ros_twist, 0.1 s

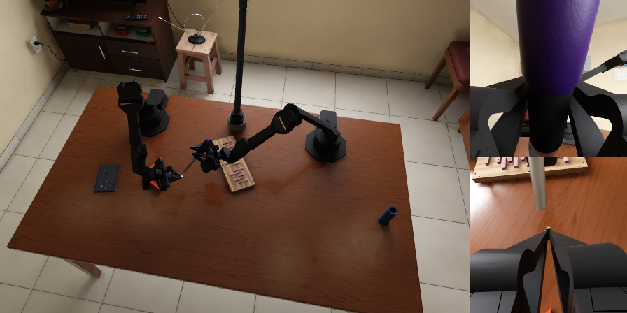R 416 -195 85, -33 63 -70, 89 46 0, 2. L 372 -119 247, 37 -72 59, -89 -46 0, 29. Camera 1114 200 1395, -54 -10 -83, -18 98 -1

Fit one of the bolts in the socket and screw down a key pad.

right_twist: {linear: {x: -0.015, y: 0.007, z: 0.026}, angular: {x: 0.00, y: 0.00, z: 0.00}}
right_gripper: {position: 0.000}
left_twist: {linear: {x: 0.000, y: 0.000, z: 0.000}, angular: {x: 0.00, y: 0.00, z: 0.00}}
left_gripper: {position: 0.019}
